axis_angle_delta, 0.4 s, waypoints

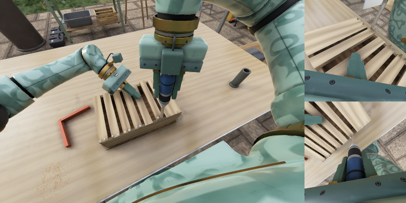R 334 -127 240, -18 10 -98, -50 -87 0, 32. L 461 -79 96, -63 -53 -57, -64 77 0, 0. Base. Head -24 57. Camera 195 -29 457, 50 -22 -84, -41 -91 0

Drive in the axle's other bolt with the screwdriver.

right position: -0.2 1.3 1.0; rotation: 0.01 1.00 0.09 0.1; gripper: 2.2
left position: 0.0 0.0 -0.5; rotation: 0.79 -0.61 0.08 0.7; gripper: 0.0
base: 0.0 0.0 0.0
head: 0.1 0.0
